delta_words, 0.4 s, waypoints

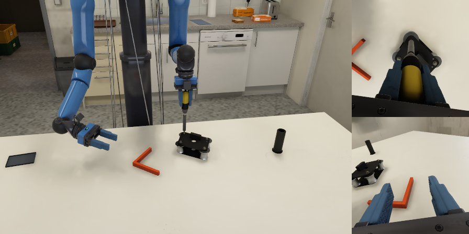R -264 665 971, 94 19 -27, -27 1 -96, 60. L 46 583 1166, 1 100 -8, 99 1 15, 30. Base. Camera 802, 0 49 87, 100 -1 0

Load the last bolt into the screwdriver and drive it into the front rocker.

R right 0 tipaway 0 L up 3 away 1 tipaway 0 close 30
